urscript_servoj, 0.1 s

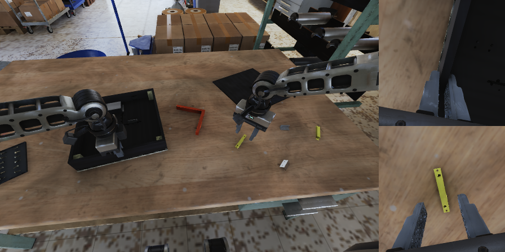R joints 96 45 -125 96 -89 59 -86, 449 -243 816, 0 0 -100, 69 72 0, 44. L joints 73 47 -95 104 -106 76 -20, 416 198 813, 0 0 -100, 98 19 0, 9. Torso joints 408. Base. Head -5 50. Camera 118 -7 1277, 64 -6 -77, -10 -100 0
servoj([1.6714, 0.7779, -2.1761, 1.6769, -1.5514, 1.0311, -1.5070]) # right
rq_move(153) # right
servoj([1.2761, 0.8265, -1.6605, 1.8170, -1.8503, 1.3243, -0.3423]) # left
rq_move(234) # left
set_torso([0.408])
set_base([0.000, 0.000, 0.0000])
set_head([-0.0954, 0.8713])

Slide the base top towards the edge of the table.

servoj([1.6722, 0.7797, -2.1769, 1.6801, -1.5535, 1.0304, -1.5048]) # right
servoj([1.2642, 0.8543, -1.6699, 1.9175, -1.8811, 1.3355, -0.2683]) # left
rq_move(255) # left
set_base([0.000, 0.000, 0.0001])
set_head([-0.0946, 0.8699])
